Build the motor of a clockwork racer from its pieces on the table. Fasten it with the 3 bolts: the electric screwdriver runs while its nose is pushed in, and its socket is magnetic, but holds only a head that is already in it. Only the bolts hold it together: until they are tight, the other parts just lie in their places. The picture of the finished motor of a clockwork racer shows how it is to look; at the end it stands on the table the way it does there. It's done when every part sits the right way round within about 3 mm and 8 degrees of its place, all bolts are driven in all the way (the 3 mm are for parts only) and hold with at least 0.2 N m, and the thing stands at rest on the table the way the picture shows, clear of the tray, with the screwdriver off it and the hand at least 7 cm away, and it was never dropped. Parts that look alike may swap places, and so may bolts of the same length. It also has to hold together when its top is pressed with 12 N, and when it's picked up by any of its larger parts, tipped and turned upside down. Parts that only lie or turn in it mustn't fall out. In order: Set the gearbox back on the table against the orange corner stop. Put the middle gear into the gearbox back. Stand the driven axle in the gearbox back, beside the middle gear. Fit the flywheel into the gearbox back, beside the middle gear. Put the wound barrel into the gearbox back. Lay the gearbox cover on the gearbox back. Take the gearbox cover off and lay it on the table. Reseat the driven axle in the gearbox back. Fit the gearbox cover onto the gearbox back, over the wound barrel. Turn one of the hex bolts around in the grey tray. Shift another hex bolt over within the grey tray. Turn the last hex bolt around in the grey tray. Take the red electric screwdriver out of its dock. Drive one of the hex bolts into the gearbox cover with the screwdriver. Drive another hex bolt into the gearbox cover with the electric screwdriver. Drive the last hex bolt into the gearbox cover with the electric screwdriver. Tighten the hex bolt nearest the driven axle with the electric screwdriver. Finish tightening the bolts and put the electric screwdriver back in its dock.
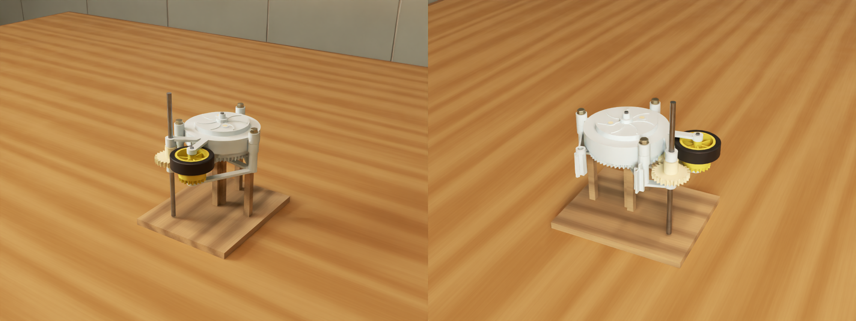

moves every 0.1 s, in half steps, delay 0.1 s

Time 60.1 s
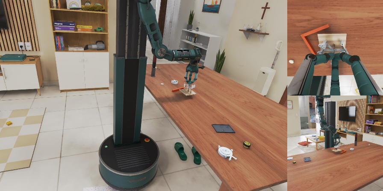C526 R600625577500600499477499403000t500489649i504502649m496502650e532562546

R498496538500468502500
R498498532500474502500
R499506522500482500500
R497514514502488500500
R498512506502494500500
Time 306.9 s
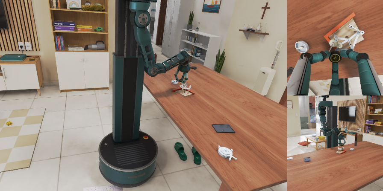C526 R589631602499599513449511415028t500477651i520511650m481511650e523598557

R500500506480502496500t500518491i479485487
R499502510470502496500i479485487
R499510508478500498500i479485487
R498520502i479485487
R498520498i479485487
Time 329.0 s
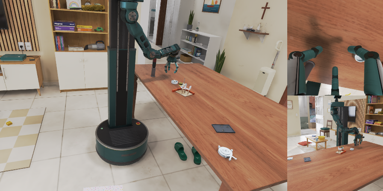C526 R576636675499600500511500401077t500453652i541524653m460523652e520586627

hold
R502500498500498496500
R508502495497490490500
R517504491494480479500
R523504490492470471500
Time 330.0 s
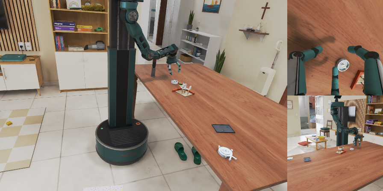C526 R585637670534594496547479414077t500453652i541524653m460523652e516589626

R513502489482446477500
R511502489482444479500
R507502490479442480500
R503502492481442484500
R500504494481442486500
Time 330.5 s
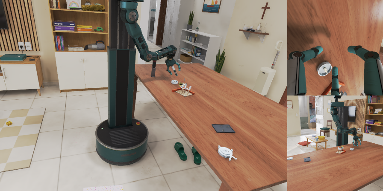C526 R589637668554584504573455449077t500453652i541524653m460523652e514591624

R498504496483442489500
R496504498483440491500
R494504498485438491500
R494506498485438491500
R494504500487440489500
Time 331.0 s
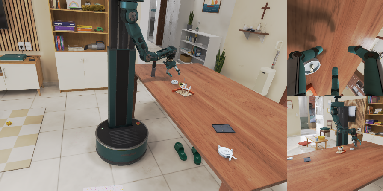C526 R588638667556579525580441508077t500453652i541524653m460523652e513592623

R494504500489440489500
R494504500489438489500
R496502500487440487500
R496502500487440485500
R498502500489440483500
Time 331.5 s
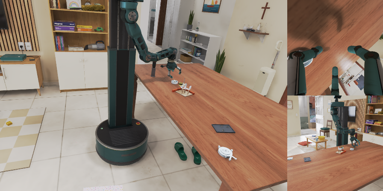C526 R587639667544578545555438556077t500453652i541524653m460523652e513592622

R498504498487440483500
R498504496485442483500
R498504494483442483500
R501504490481442482500
R501504488479442482500
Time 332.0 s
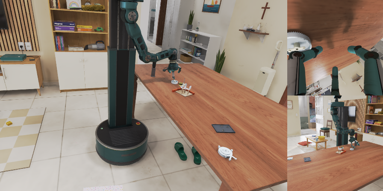C526 R586640666527579555504442581077t500453652i541524653m460523652e512593621

R501506486477444482500
R501506482475446484500
R500506478473446486500
R500506476471446488500
R500506474467448489500
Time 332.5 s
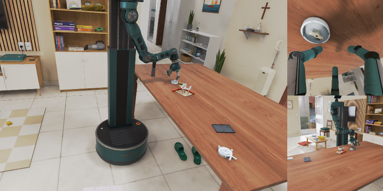C526 R586642661511588547452463580077t500453652i541524653m460523652e512593620

R502506470465450489500
R501506464462450493500
R499504462460454497500
R501502466464462499500
R500508472470470500500
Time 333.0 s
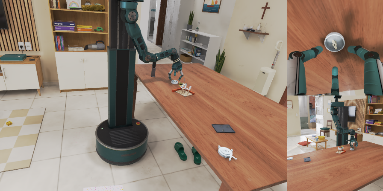C526 R586644652502598518417491555077t500453652i541524653m460523652e512593621

R500520480478478500500
R497530488488488501500
R498532494
R500526498498500500500
R500514500
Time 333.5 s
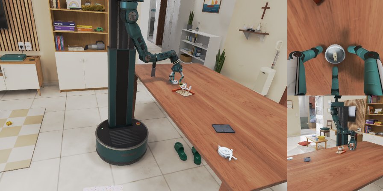C526 R586650646499600501409499541077t500453652i541524653m460523652e512593622

Rt500504500i496498500m504498500
Rt500505500
Rt500505500i496497500m504498500
Rt500505500i496497500m504498500
Ri495497499m504497499
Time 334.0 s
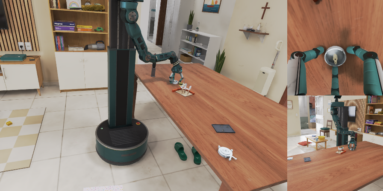C526 R586651646499600500409500541070t500457652i538522653m463522652e512592622

Rt500511498i486492497m513492497
Rt500518495i478487492m522487493
Rt500499500i502501501m498501501
Rt500504500i495497500m504498500
Rt500511497i486492496m514492496
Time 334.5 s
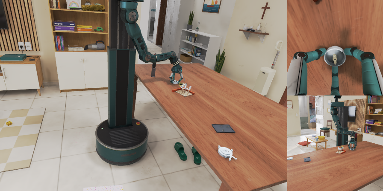C526 R586651646499600500409500541055t500464652i531518651m469518651e512592622

Rt500520494i475486490m524486491
Rt500520493i476486489m524486490
hold
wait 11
R500494500
R500482500
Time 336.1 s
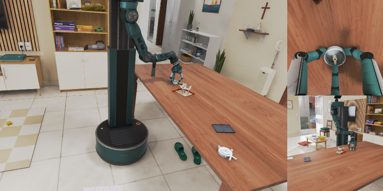C526 R586651646499600500409500541053t500464652i530517652m470517652e512592622

R500474500504502500500
R502472500506506498500
R504472500512514499500
R508474505520524498500t500518494
R514474505528534496500
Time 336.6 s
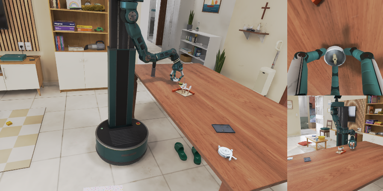C526 R586644647501600508412497548053t500464652i530517652m470517652e512593622

R516474503534542497500
R518474501538546497500
R518474501538548499500
R518472497536550499500
R520472496534550499500
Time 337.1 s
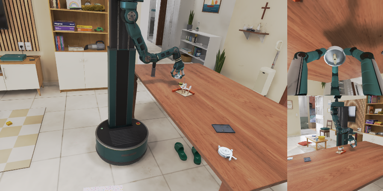C526 R591637649513592537438478576053t500464652i530517652m470517652e512593618

R521474494534550501500
R523474490534552503500
R523474486534552503500
R521474484532552502500
R520474481530552504500
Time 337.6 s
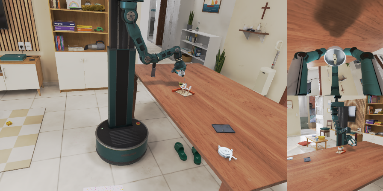C526 R597630647533579552475454585053t500464652i530517652m470517652e513594614

R522476480530554504500
R522478474530554504500
R520480470530554506500
R519480467530554506500
R519480467528554506500
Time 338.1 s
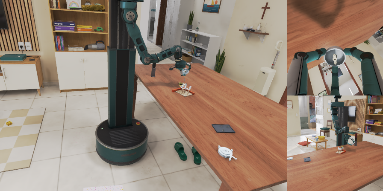C526 R604623639559565548523429567053t500464652i530517652m470517652e513594611

R517482463526556506500
R517482463528556506500
R515484461528554506500
R515484457525556508500
R511488459525556508500
